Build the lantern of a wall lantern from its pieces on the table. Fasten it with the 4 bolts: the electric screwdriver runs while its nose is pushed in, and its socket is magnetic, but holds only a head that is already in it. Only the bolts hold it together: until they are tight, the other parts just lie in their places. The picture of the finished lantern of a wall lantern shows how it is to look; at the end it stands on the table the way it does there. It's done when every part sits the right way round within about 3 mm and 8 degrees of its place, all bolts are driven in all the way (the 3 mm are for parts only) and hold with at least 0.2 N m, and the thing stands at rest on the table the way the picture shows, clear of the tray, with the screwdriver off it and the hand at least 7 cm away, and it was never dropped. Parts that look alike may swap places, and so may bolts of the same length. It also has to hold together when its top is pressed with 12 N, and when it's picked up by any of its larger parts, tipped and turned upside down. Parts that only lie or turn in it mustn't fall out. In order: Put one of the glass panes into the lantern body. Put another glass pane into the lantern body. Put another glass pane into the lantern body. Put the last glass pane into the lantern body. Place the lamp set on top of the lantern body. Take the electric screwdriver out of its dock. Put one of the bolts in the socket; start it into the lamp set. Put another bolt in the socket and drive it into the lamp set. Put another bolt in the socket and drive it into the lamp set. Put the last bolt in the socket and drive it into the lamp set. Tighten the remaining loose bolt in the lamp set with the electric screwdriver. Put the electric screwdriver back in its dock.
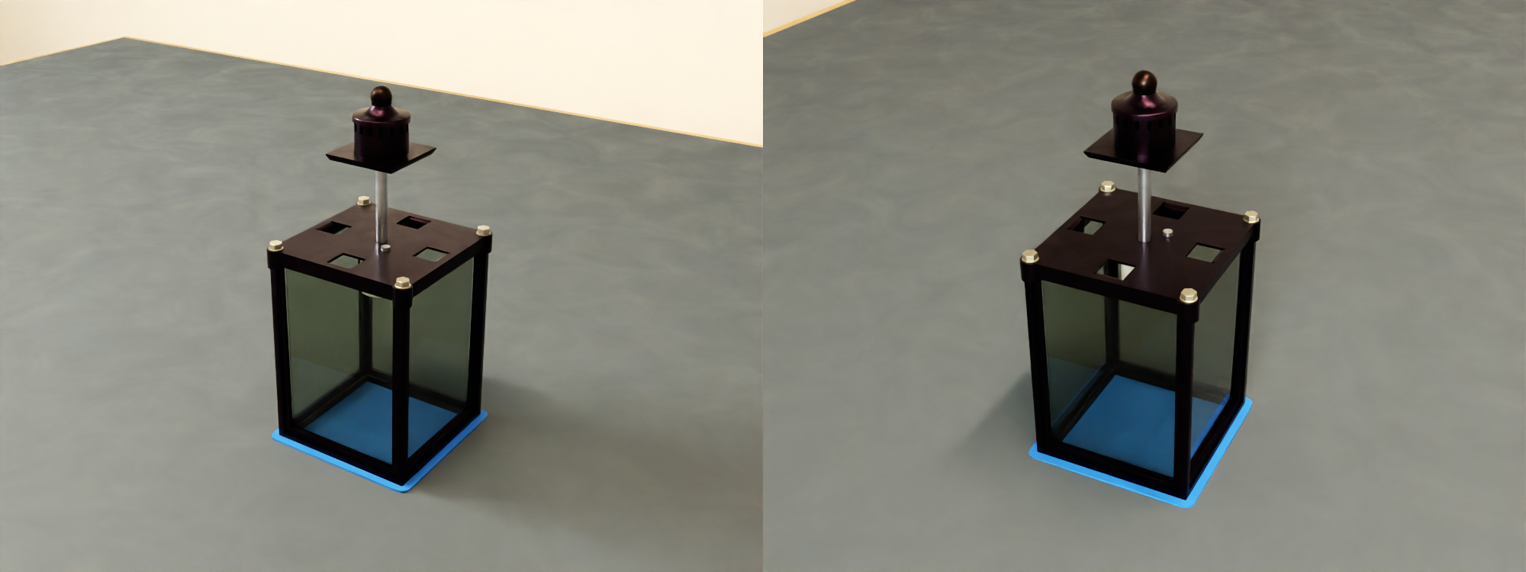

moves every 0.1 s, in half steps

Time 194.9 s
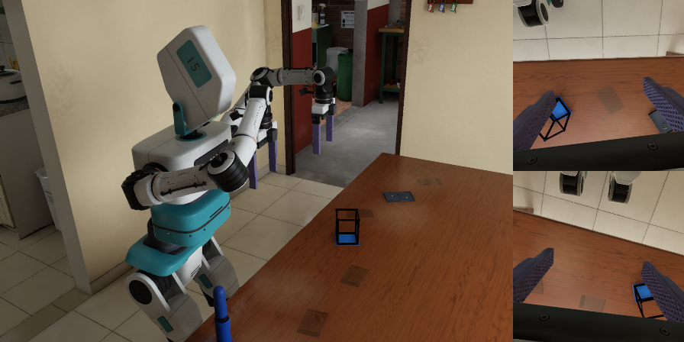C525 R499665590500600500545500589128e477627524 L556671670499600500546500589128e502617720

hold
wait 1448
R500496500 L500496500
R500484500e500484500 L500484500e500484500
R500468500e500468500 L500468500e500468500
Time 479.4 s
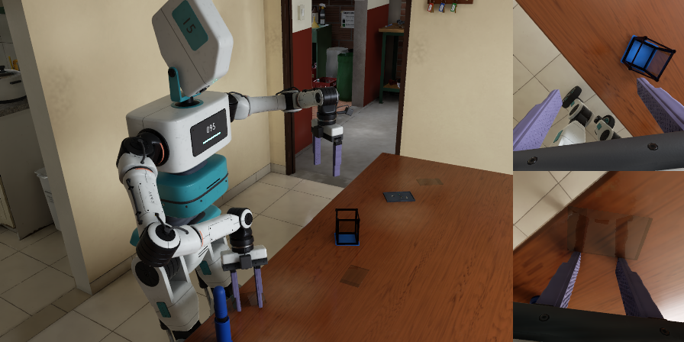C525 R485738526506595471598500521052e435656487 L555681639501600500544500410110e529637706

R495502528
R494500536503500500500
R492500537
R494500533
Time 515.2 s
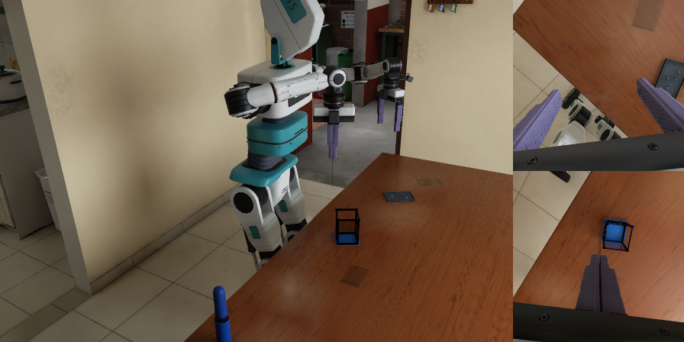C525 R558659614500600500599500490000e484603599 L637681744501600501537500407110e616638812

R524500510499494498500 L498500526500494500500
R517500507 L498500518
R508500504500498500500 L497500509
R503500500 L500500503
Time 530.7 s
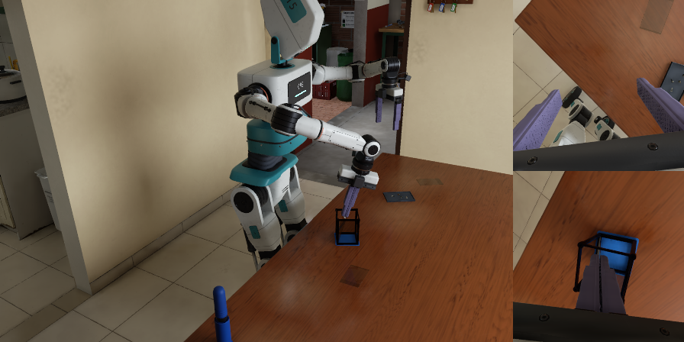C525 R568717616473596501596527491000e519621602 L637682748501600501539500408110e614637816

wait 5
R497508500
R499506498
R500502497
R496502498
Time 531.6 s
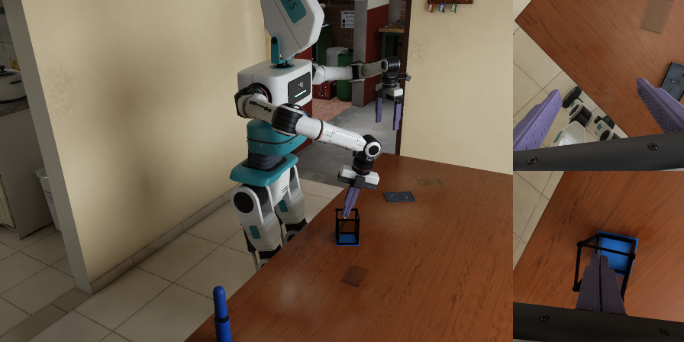C525 R569717616473596501596527491000e519622602 L637682748501600501539500408110e614637816

R494504499
R494506499
R494508499
hold
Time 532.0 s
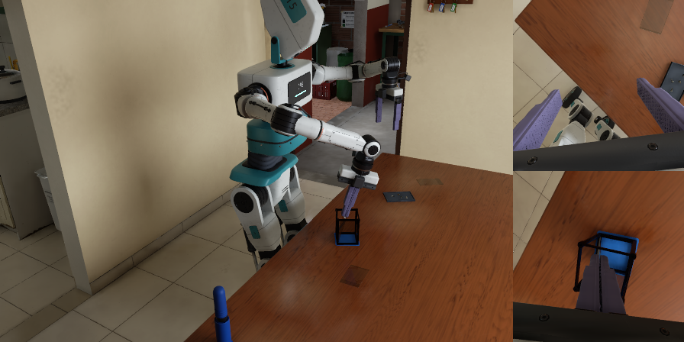C525 R568717616473596501596527491000e518622602 L637682748501600501539500408110e614637816

hold
R496508498
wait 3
R494506499
R496504501
R497500500
R499498498
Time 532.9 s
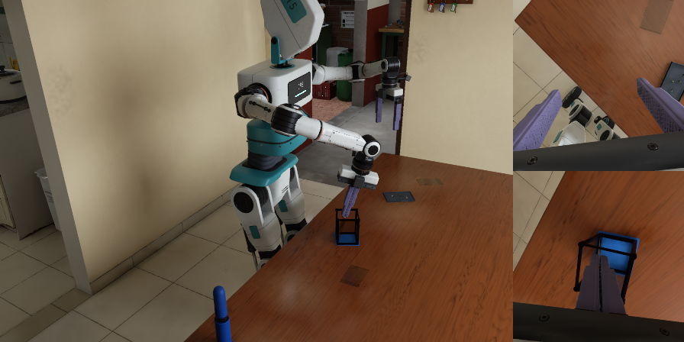C525 R568716616473596501596527492000e518621602 L637682748501600501539500408110e614638816

R499496498
R502494499
R503492500
R501492502
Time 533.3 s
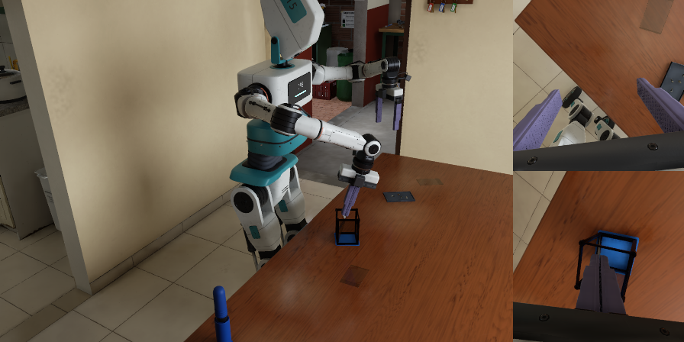C525 R569715616473596502596527491000e518621602 L637682748501600501539500408110e614637816

R501490502
R500484500
R498474501500500497500
R498464501499500496500
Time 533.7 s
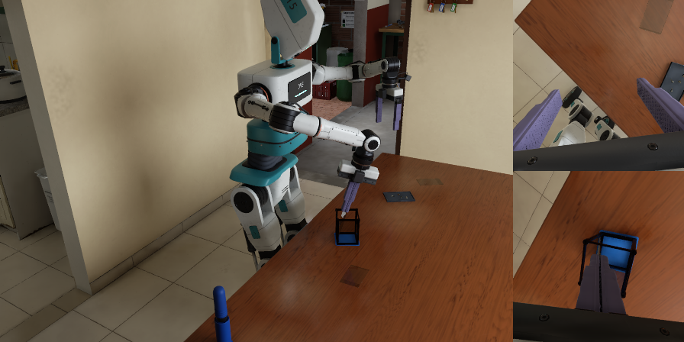C525 R568711616474597502596526492000e517619601 L637682748501600501539500408110e614637816

R498460501499500496500
R498460501499502496500
R500460503499500496500
R500458500499500496500
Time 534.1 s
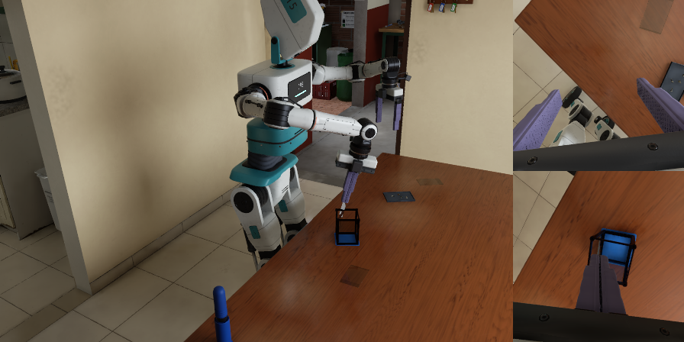C525 R568702616478598501597522491000e512615600 L637682748501600501539500408110e614637816

R500458500501500494500
R499458498501500494500e480476499
R499458498499500496500
R500460500499500496500
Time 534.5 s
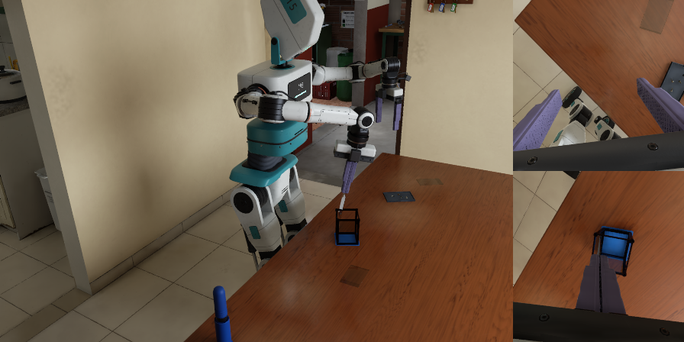C525 R568692616482598501598518491000e508611600 L637682748501600501539500408110e614638816

R500464500499500496500
R500470500
R500484500
hold
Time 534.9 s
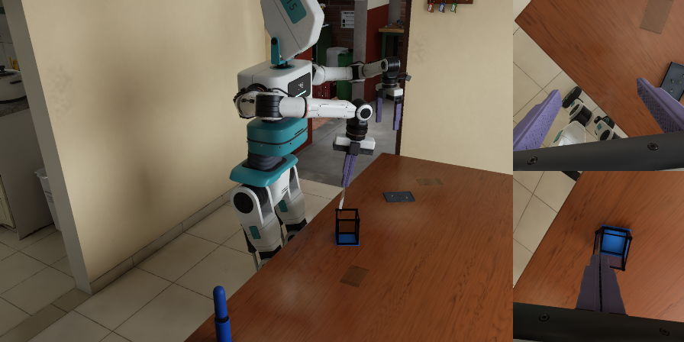C525 R568687616484599501598516491000e506609600 L637682748501600501539500408110e614638816

R500500500500500500500
hold
hold
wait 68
R500504500
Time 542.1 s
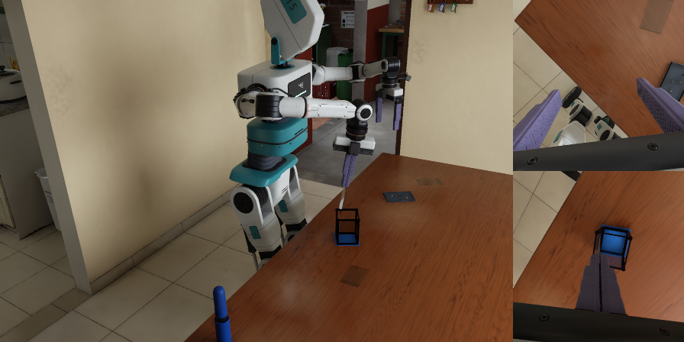C525 R568687616484599501598516491000e506609600 L637682748501600501539500408110e614638816

R500506500
R500508497498500501500
R500508497
R502508499
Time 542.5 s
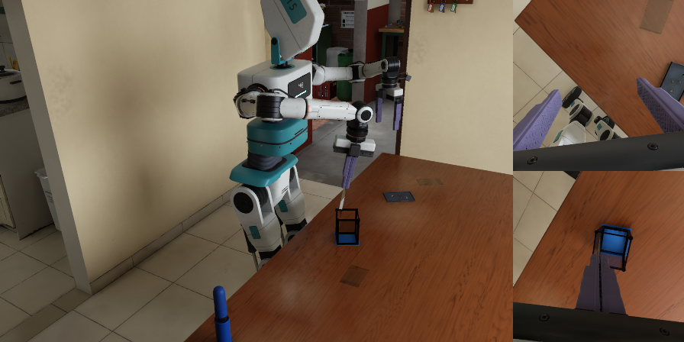C525 R568689616484599500598516491000e506609600 L637682748501600501539500408110e614638816

R502508499
R502508499498500501500
R502508499
R500510500
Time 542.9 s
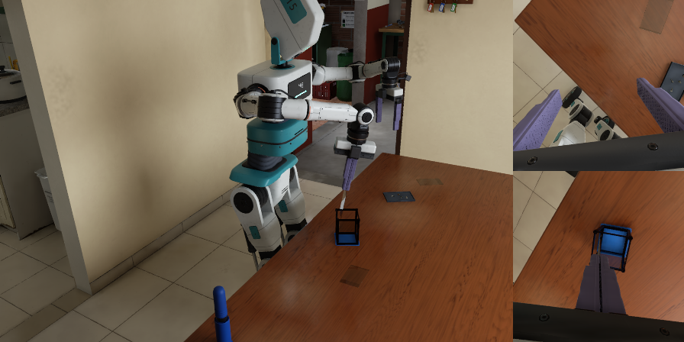C525 R569691615483599499598517491000e508610600 L637682748501600501539500408110e614638816

R499510498498498501500
R499508498
R502508499
R502510499
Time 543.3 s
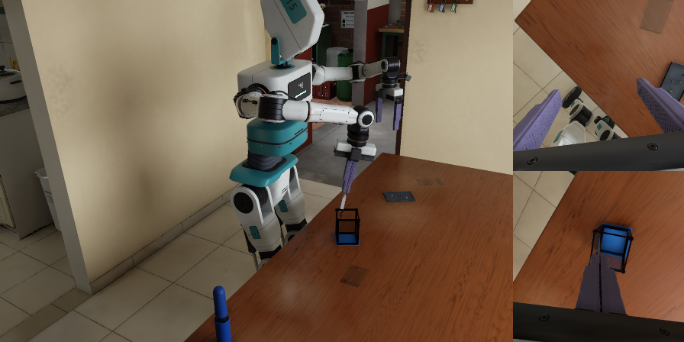C525 R569693615483598499598517492000e508611600 L637682748501600501539500408110e614638816

R500510500498500501500
R501510502
R501512502500500503500
R500512500
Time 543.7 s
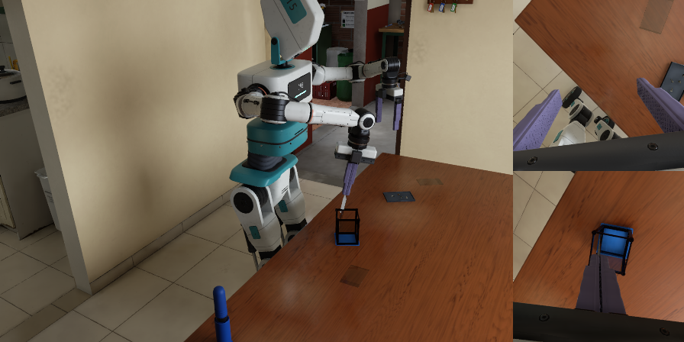C525 R569695615481598498598519491000e510611600 L637682748501600501539500408110e614638816

R502512499
R502510499501500502500
R500510500
R500512500
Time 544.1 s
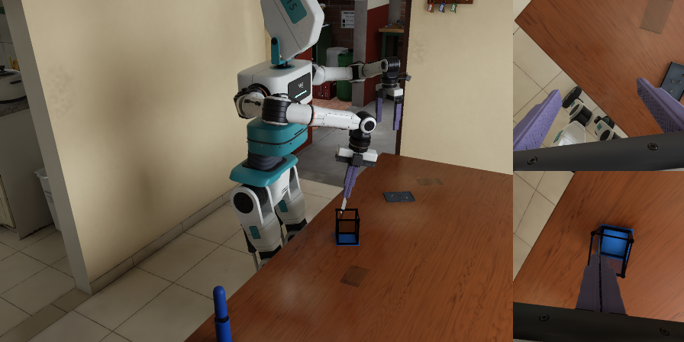C525 R569698615480598499598520492000e511613600 L637682748501600501539500408110e614638816

R500512500
R502510499500500503500
R503510500
R503510500
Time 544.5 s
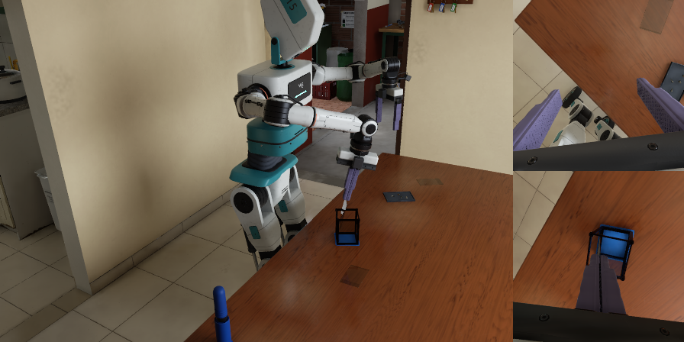C525 R569700615479598498597521492000e512614601 L637682748501600501539500408110e614638816

R501512502
R500512500501500502500
R500510500
R502510499500500503500
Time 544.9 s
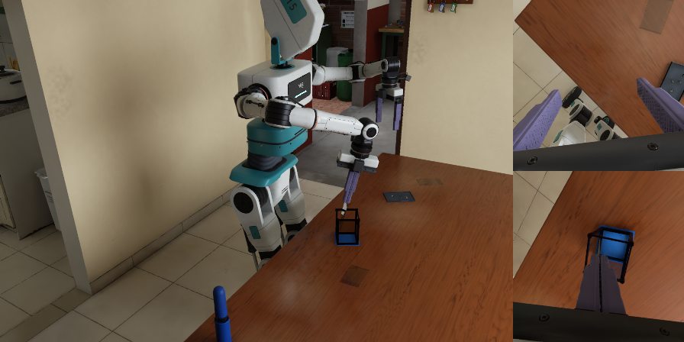C525 R569703615478597499597522492000e514615601 L637682748501600501539500408110e614638816

R502510499
R500510500
R502510499501500502500
R502512499
